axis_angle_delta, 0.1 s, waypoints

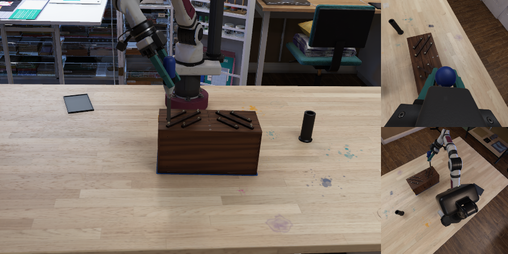R 473 -86 301, 25 52 -82, 90 -43 0, 35. Camera 1669 -161 808, -87 9 -48, 8 100 4

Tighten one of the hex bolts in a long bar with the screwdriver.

position: 0.0 0.0 -0.1; rotation: -0.18 0.04 0.98 0.7; gripper: 2.5
